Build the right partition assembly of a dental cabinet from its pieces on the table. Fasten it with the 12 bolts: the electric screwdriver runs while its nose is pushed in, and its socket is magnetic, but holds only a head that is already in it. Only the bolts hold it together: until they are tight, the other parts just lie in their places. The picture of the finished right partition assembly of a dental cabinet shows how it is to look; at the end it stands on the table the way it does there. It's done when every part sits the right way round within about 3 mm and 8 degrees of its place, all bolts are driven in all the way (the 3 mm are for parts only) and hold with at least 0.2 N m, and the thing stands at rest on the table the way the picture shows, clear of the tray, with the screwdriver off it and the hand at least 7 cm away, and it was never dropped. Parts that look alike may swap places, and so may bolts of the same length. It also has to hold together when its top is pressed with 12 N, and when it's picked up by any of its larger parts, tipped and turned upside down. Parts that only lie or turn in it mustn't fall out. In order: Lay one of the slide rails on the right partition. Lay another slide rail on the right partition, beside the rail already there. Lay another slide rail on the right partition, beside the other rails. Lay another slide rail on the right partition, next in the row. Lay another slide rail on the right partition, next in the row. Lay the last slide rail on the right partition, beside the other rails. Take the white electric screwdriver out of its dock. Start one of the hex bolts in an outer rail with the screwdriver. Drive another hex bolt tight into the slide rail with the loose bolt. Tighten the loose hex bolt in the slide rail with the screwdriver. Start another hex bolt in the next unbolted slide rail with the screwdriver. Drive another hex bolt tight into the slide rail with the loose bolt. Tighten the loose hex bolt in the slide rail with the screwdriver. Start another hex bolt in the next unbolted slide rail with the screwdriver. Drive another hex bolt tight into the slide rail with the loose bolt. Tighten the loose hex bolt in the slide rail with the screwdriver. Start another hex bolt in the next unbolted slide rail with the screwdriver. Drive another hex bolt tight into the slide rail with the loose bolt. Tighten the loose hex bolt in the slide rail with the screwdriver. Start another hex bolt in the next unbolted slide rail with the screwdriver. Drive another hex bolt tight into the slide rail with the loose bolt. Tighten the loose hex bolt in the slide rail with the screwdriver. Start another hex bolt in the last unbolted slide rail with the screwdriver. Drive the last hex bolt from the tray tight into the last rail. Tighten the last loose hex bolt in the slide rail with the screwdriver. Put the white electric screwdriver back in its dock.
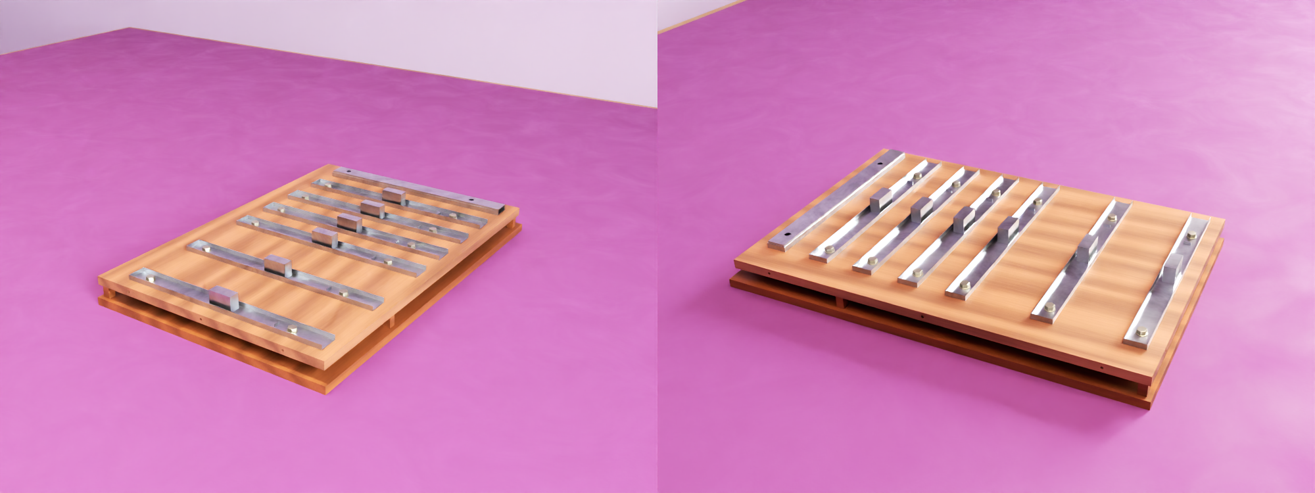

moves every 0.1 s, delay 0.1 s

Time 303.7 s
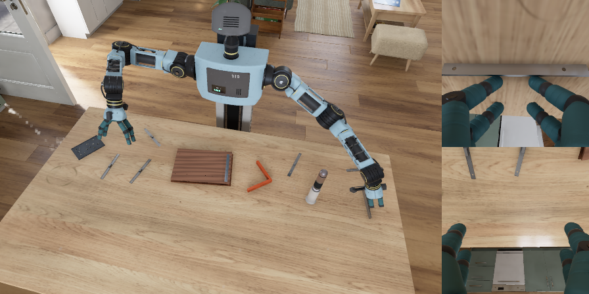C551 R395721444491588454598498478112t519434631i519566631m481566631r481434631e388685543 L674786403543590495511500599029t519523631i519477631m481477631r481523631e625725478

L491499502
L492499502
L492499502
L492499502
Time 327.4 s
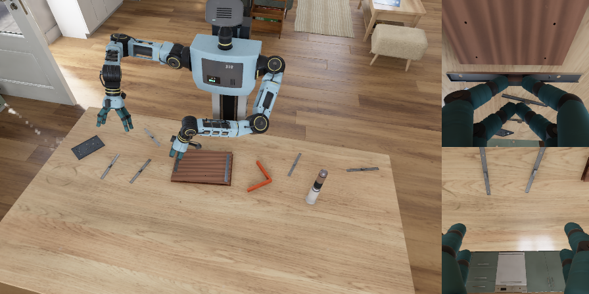C551 R389722462491588454598498478112t519434631i519566631m481566631r481434631e382685561 L447768457457590504492500400013t518514630i519485630m481495630r481506630e543732473

L494530502
L498522501
L500514501
L501508501
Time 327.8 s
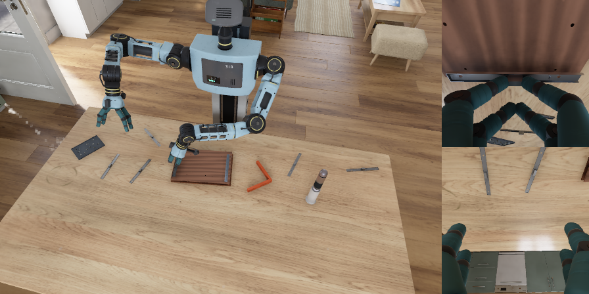C551 R389722462491588454598498478112t519434631i519566631m481566631r481434631e382685561 L445779458458591505491501400013t518514630i519485630m481495630r481506630e540734475

L501505501
L501503501
hold
hold
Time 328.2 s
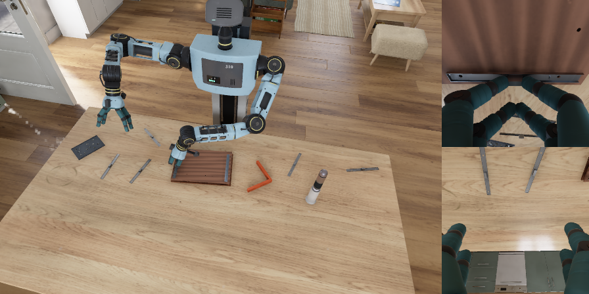C551 R389722462491588454598498478112t519434631i519566631m481566631r481434631e382685561 L445782458458590504491500400013t518514630i519485630m481495630r481506630e540735476

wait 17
Li500508497
Lt500498499i500504499m500504498r500496498
Lt500501500i500499500m500499500r500501500
Lt500502500i500498500m500498500r500503500
Lt500503500i500497500m500497500
Lt500502500
Lt500501500i500499500m500499500
Lt500503500m500498500r500503500
Li500502500m500498500
Lt500502500r500502500
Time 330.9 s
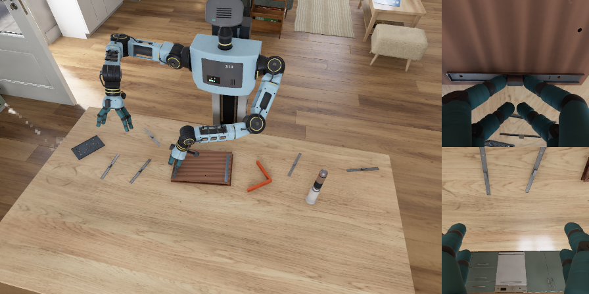C551 R389722462491588454598498478112t519434631i519566631m481566631r481434631e382685561 L444782458458590504491500400020t518518630i519482631m481491631r481510630e540735476

hold
L501498501t500503500i500498500m500490500r500508500
Lt500501500m500492500r500507500
Lt500503501i500495501m500489501r500509501
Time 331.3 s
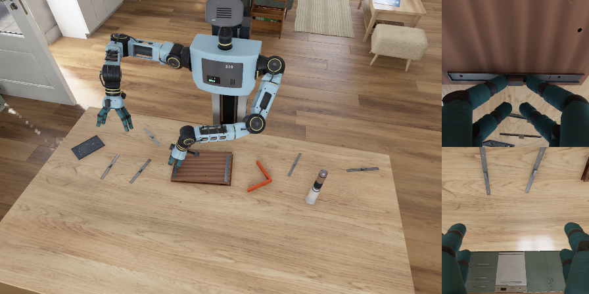C551 R389722462491588454598498478112t519434631i519566631m481566631r481434631e382685561 L444782458458590504491500400022t518521630i519482631m481486631r481515630e540735476

L501498500r500506501
Lm500496500
Li500498500m500498500
hold
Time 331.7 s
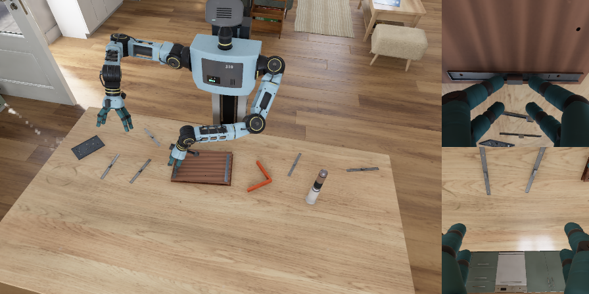C551 R389722462491588454598498478112t519434631i519566631m481566631r481434631e382685561 L444782458458590504491500400028t518523631i519478631m481478631r481522631e540735476

Lr500501500
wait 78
L501498501
L501493501
L502489501
L502486501
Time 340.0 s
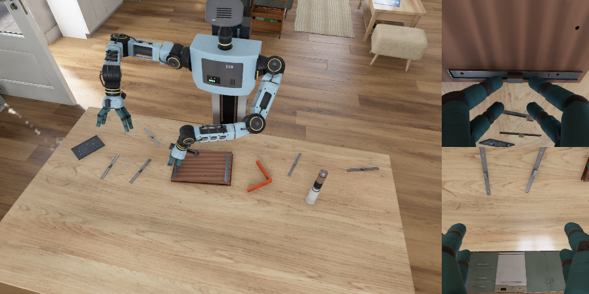C551 R389722462491588454598498478112t519434631i519566631m481566631r481434631e382685561 L444780458458590504491500400029t518523631i519478631m481478631r481522631e540735476

L502485500
L502484500
L506481500501498501500
L514474501504495503500
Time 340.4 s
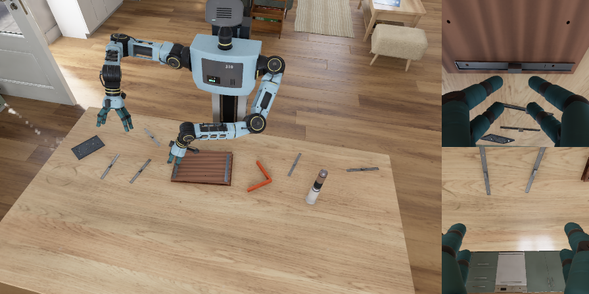C551 R389722462491588454598498478112t519434631i519566631m481566631r481434631e382685561 L445776458457590504491500400029t518523631i519478631m481478631r481522631e540733475

L524466501506492504500
L534459501508489505500
L542455500509487505500
L549455499510485505500
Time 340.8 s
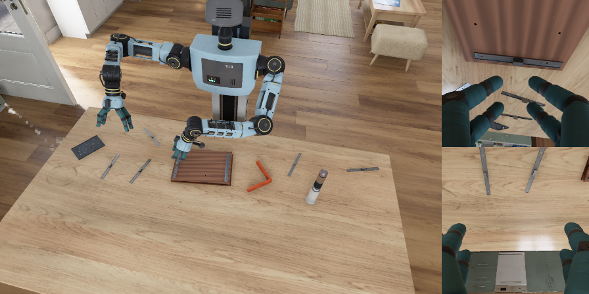C551 R389722462491588454598498478112t519434631i519566631m481566631r481434631e382685561 L452764458453588505501507400029t518523631i519478631m481478631r481522631e547734472

L553458499509485505500
L557462500509485505500
L560465501508486504500i500499500m500499500r500501500
L562468501508486503500
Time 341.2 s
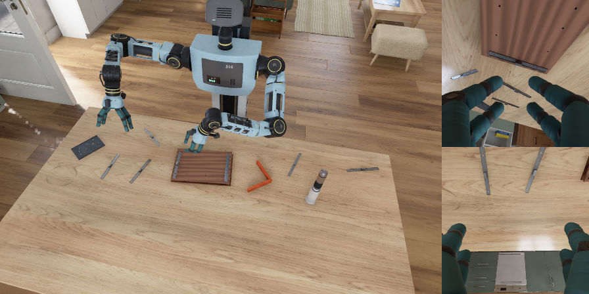C551 R389722462492588454598498478112t519434631i519566631m481566631r481434631e382685561 L469750458446584505517517403029t518523631i519478631m481478631r481522631e562736471

L563471501507486502500
L564474500507486502500
L564476500507487502500
L565479500506487501500
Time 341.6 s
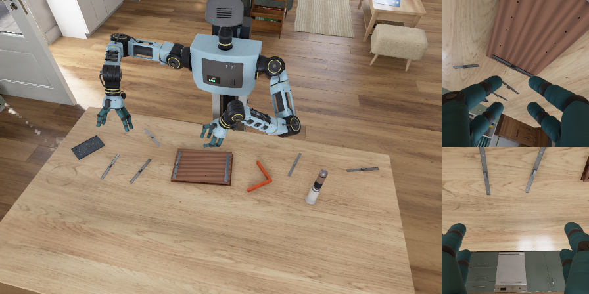C551 R389722462492588454598498478112t519434631i519566631m481566631r481434631e382686561 L489740457442582502532525409030t518523631i519477631m481477631r481523631e579737473

L566481501506487501500e548496521
L567484501505487500500
L567486501505487500500
L568488500504487499500
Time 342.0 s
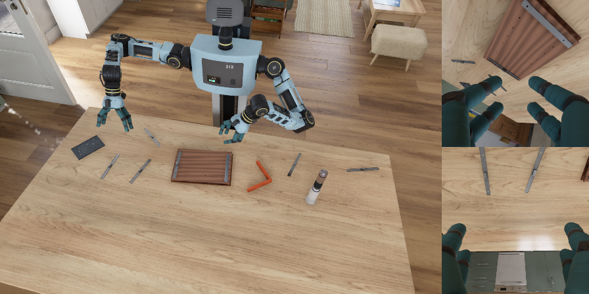C551 R389722462492588454598498478112t519434631i519566631m481566631r481434631e382686561 L511734457441581498545531416030t518523631i519477631m481477631r481523631e596735480

L568489500504487499500
L568491500504488499500e542488541
L568492501504488499500
L568495501503488498500
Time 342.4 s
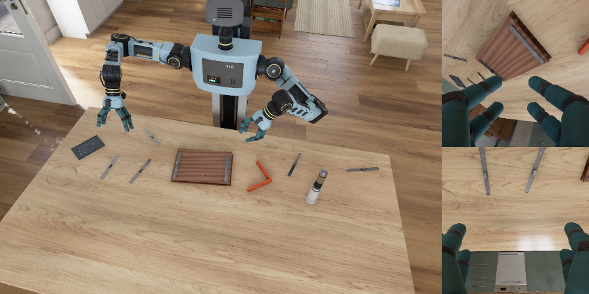C551 R389721462492588454598498478112t519434631i519566631m481566631r481434631e382686561 L533730456442581492557534426030t518523631i519477631m481477631r481523631e613731493

L568497501503488498500e522498543
L567498501503488497500e519497542
L567499501503488497500e518493541
L567500501502488496500e516490540
